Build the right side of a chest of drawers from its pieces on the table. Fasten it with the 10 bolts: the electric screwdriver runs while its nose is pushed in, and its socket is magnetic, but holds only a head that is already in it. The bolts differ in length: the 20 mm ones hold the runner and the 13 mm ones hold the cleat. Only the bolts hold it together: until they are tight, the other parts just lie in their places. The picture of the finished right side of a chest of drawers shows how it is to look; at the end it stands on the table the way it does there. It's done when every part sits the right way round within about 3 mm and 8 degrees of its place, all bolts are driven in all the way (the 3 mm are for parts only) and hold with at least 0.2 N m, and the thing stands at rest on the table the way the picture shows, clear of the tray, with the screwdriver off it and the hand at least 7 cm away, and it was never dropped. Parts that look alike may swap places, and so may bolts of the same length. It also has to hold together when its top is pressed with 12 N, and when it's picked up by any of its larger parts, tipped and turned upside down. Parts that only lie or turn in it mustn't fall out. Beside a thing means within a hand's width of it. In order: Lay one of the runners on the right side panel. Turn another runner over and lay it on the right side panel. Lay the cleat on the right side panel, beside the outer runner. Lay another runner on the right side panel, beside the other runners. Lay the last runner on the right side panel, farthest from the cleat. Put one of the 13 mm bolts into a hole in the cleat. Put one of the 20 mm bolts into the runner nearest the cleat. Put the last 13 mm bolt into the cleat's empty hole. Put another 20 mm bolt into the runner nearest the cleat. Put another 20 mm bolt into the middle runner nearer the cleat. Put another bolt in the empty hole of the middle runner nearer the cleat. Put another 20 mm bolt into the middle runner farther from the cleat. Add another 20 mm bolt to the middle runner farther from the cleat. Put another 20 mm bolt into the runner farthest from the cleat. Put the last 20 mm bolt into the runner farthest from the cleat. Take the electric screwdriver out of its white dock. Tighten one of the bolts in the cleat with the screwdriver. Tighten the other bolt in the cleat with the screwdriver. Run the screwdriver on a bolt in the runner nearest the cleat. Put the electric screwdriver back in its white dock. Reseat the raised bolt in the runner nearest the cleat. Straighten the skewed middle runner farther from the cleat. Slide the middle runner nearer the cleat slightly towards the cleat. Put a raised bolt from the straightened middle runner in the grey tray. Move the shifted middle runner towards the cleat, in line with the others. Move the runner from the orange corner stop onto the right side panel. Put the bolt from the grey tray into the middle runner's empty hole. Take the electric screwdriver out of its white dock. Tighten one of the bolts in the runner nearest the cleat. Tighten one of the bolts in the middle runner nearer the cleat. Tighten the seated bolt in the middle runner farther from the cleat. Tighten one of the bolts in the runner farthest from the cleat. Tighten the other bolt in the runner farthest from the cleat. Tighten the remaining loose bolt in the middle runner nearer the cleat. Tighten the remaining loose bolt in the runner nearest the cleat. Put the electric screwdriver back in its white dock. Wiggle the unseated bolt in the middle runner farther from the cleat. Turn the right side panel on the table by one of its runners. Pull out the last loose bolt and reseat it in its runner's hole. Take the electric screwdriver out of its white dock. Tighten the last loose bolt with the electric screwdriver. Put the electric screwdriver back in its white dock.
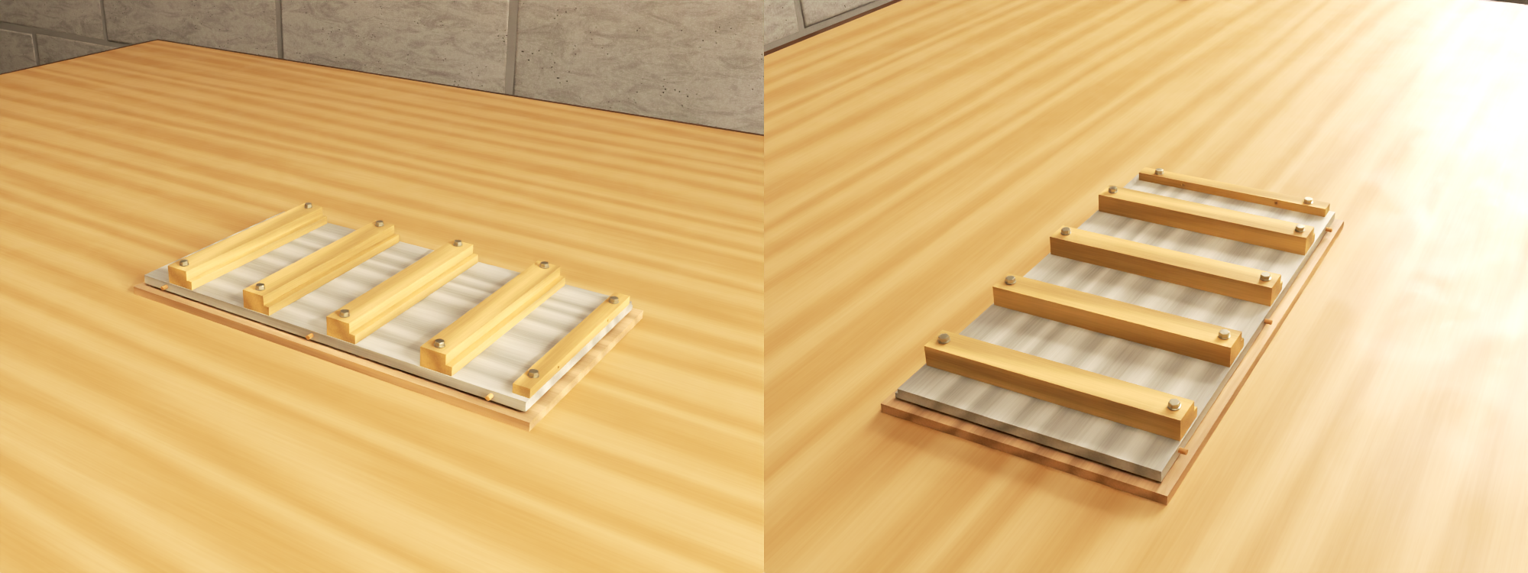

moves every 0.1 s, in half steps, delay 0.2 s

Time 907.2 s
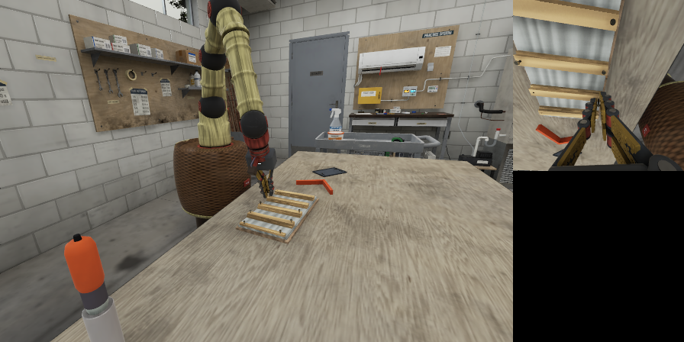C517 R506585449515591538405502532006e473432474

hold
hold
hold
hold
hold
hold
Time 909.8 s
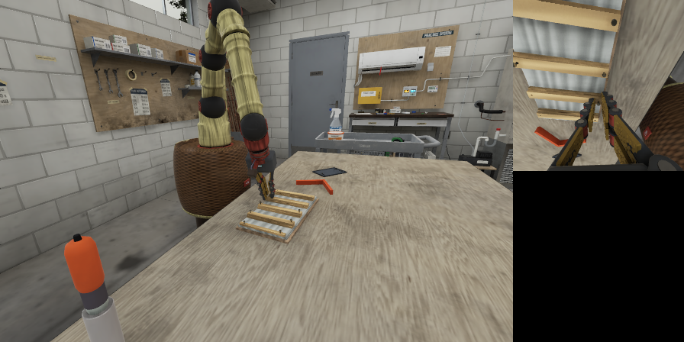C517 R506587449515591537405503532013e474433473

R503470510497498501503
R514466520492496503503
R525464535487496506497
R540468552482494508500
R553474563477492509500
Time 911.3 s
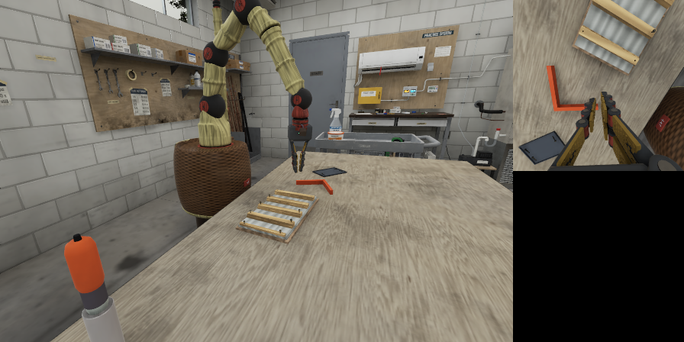C517 R542574490497600505400497495010e491417514

R567502577497470501500
R568506575497472501500
R566510574497476501500
R564512574499480504500
R562516573498486506500
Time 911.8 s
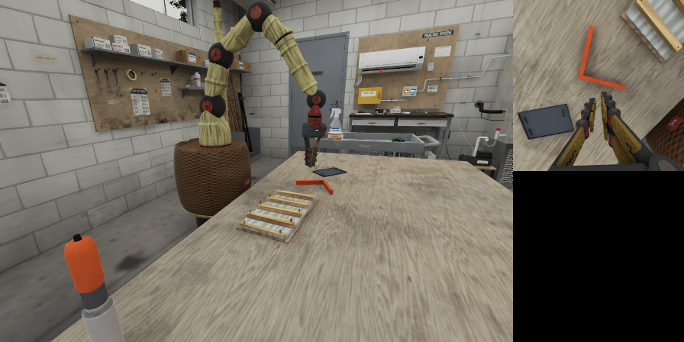C517 R560575511494600499405494470010e502421526

R558520573498490506500
R548528565498492506500
R540530552500492506500
R528532534
R517528522500498500500
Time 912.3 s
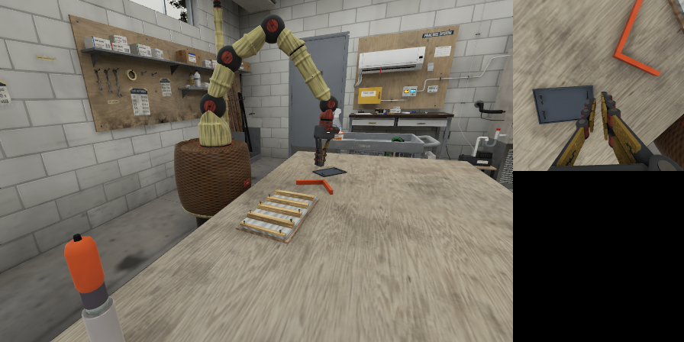C517 R577583531487599495410486458010e519432538

R507520509500498500500
R501512503
R498506499
hold
hold
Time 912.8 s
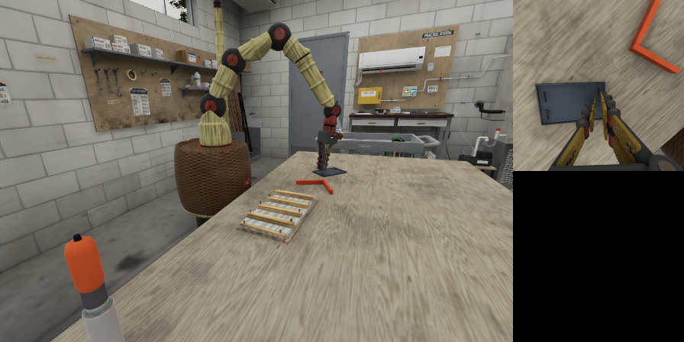C517 R580588534486599494411485457010e523437540

hold
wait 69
R496502500500502500500
R496508500500504500500
R494516500500506500500
R494518498501506498500
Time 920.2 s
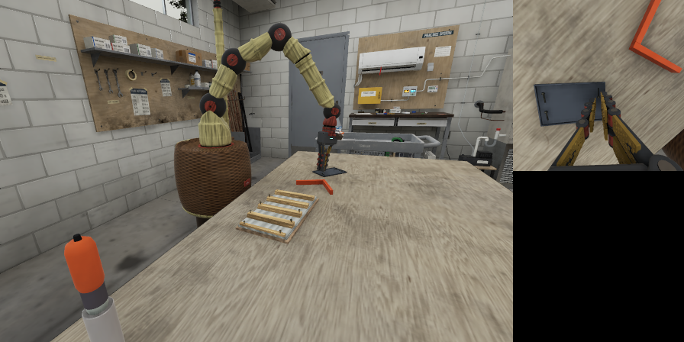C517 R580589535486599494411485458010e524437540

R496514500
R496506500
R496500500500500500500
R496498499
R496498499500500500497
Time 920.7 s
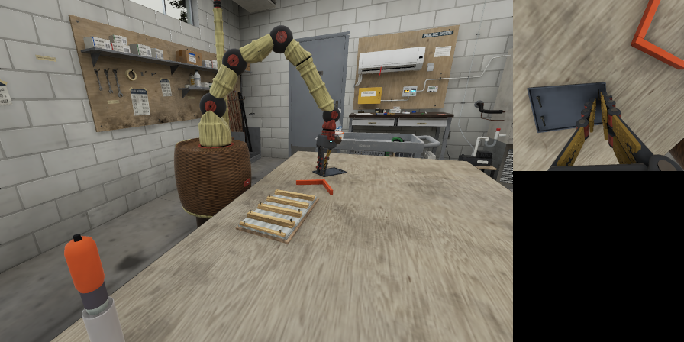C517 R579593535487599495409486460010e525439540

hold
hold
hold
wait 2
R500498500
hold
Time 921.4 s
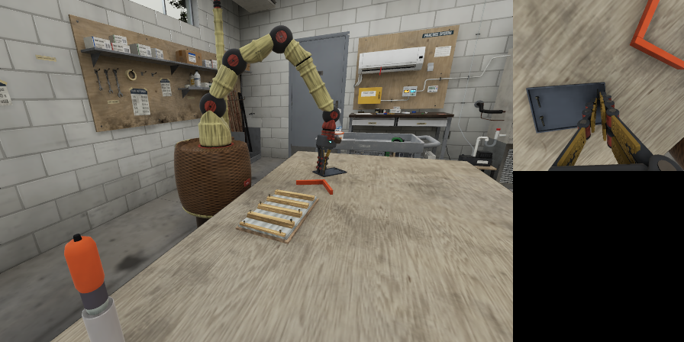C517 R579593535486599495409486461006e525439540

R500496500
R504494501
R507494503
R507496503
R504498501500500500505
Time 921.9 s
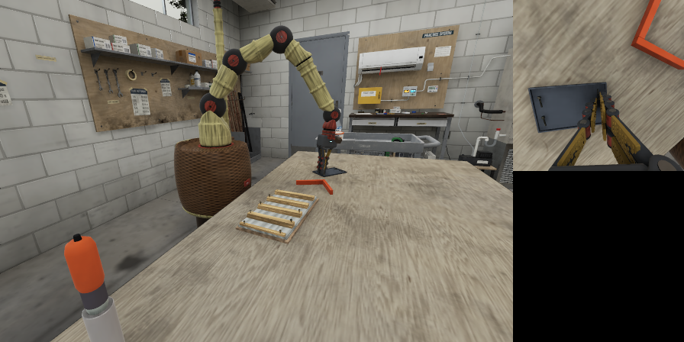C517 R580593535486599495409486461006e525440540

hold
hold
hold
hold
hold
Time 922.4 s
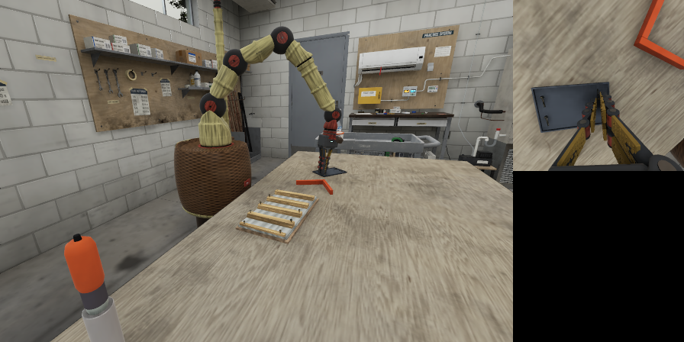C517 R581593535486599495409485461011e526440540

R498496499501500498500
R498496499503500493500
R496496499505500487500
R494496498508500484500
R494496498508500484500
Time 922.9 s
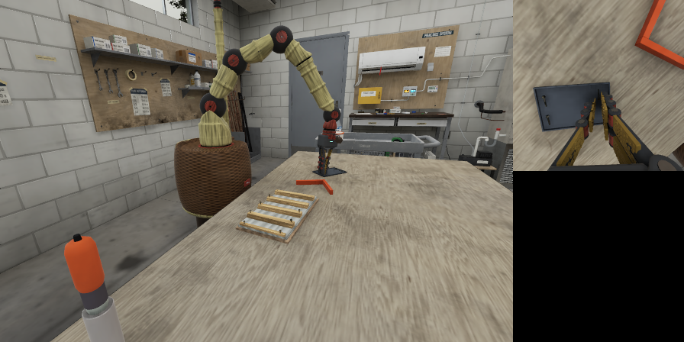C517 R581593535490599496409489460012e525440540

R496496499504500489500
R496496499
hold
hold
hold
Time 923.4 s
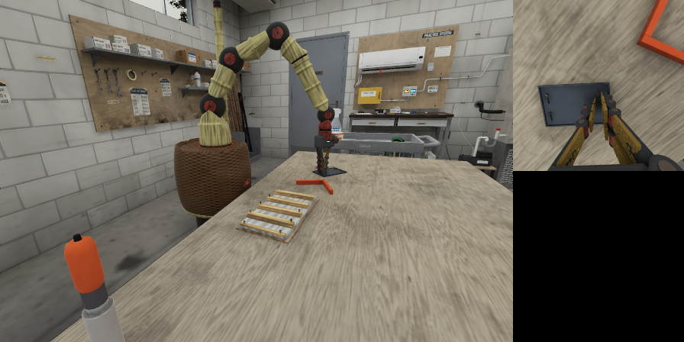C517 R581593535499600500408499460012e521436538

hold
hold
R498496499
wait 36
R498498499
R498500499500498500500
R496500499
R496500499500498500500
R496498499500498500495
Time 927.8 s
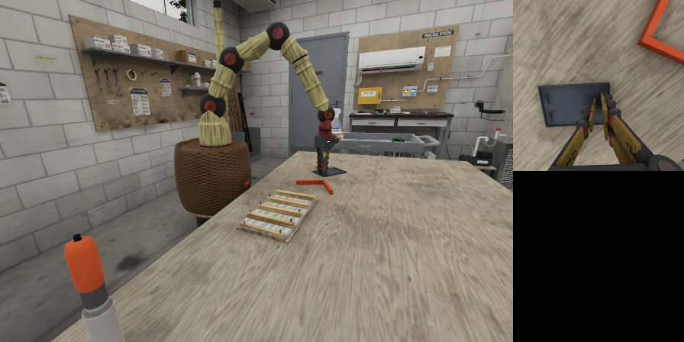C517 R581593535499600500409499459012e522437538

hold
hold
hold
hold
hold
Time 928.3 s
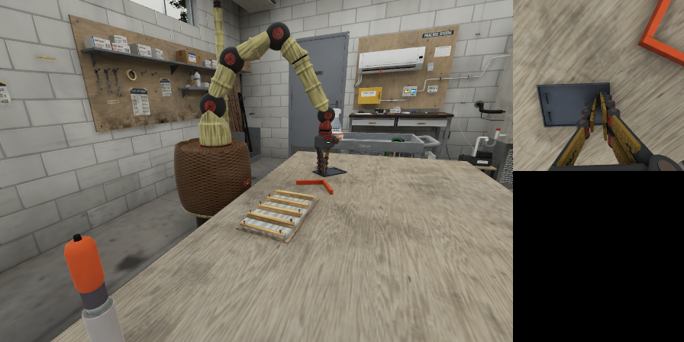C517 R580593535499600500409499458007e522437538

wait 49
R498492499
R498486499
R497474492501502498500
R494464481500506500500
R492458460500510500500
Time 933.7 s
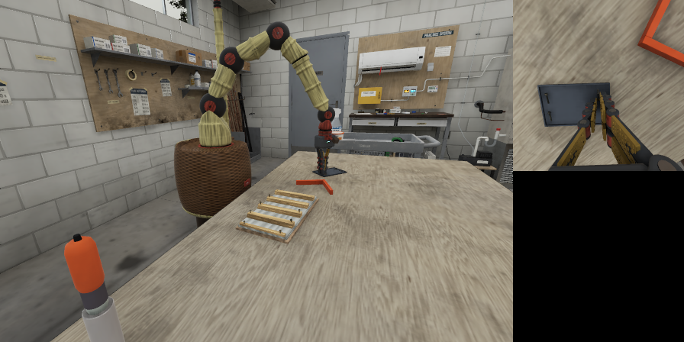C517 R581592535499600500409499458006e521436538

R488456442500514500500
R484462423500520500500
R483468410500524500500
R481482403500526500500
R482490401500528500500
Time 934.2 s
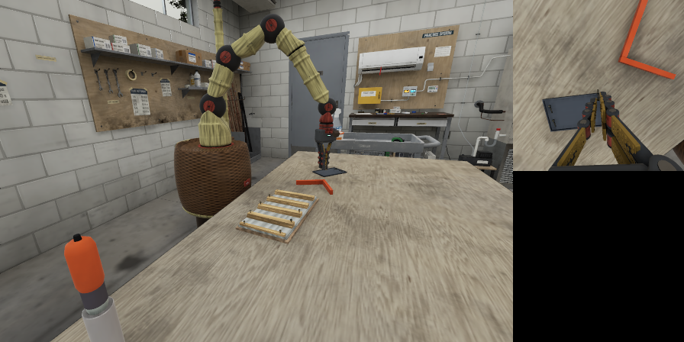C517 R578582521499600501404499471006e514429529

R480498400499528502500
R479504402497526501500
R480512411498524499500
R484516423498522499500
R488522442497516501500
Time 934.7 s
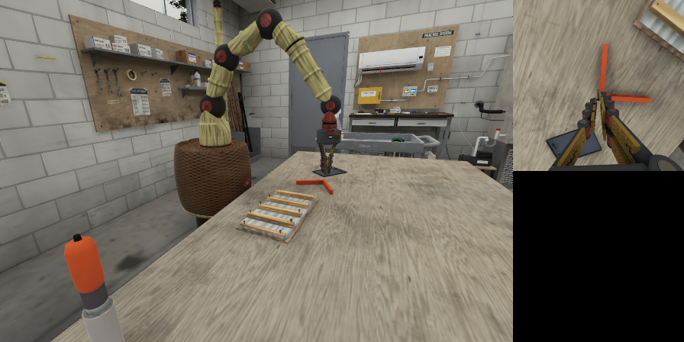C517 R574581497499600502400499493006e512430518

R493524461497510501500
R496522481498504499500
R498516495
R497510501
R497504501498500499505
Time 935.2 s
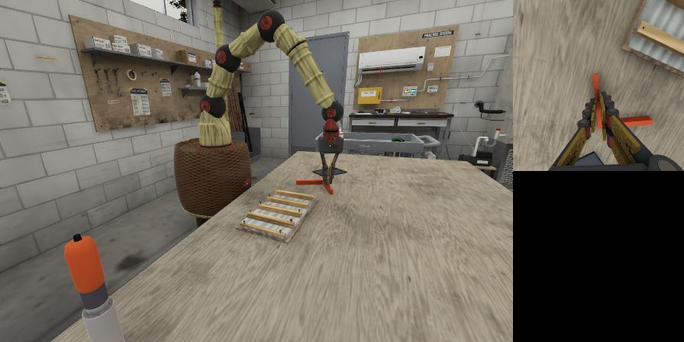C517 R571588483499600501400499506006e513435509

hold
hold
hold
hold
R498496499
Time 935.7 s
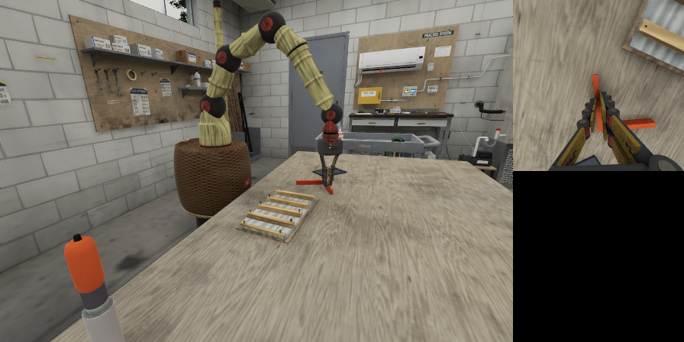C517 R571589483499600500400499506010e514435509

R498494499498500499500
R496488499489498500500
R496484500478498502500
R496480500464496504500
R497484501454494504500
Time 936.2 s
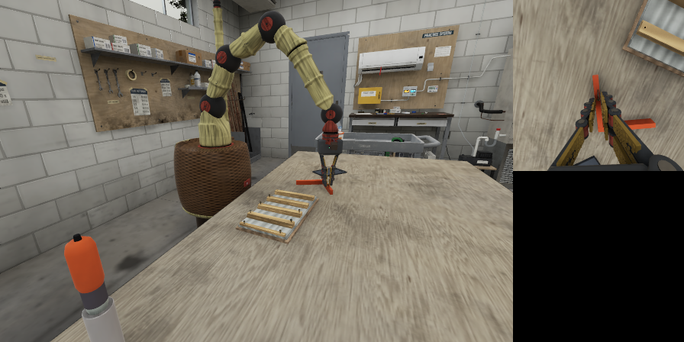C517 R571589483499600497400499505012e514435511

R500488500444496502500e505524570
R500494500438496500500
R497496501434496500500
R502494501432498500500
R499500502438500500500
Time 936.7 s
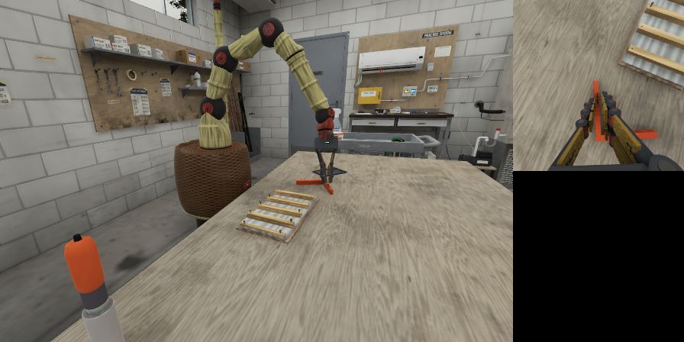C517 R570586483497587451400498502012e515440530

R501500503444500500500e543584555
R499498502457500501500
R497500503470500499500
R500494500484498498500
hold
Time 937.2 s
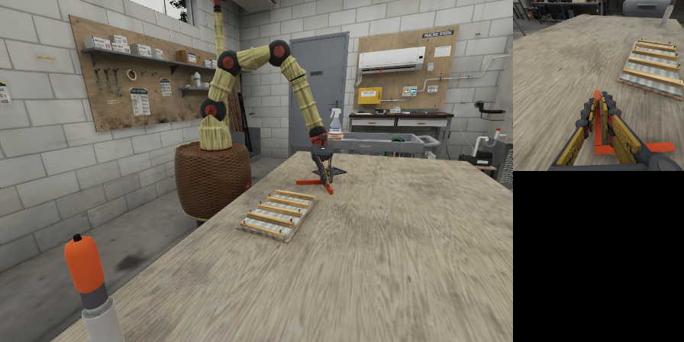C517 R571587484497557418400498503012e523455541

R496498499498500499500
hold
hold
hold
R498496499
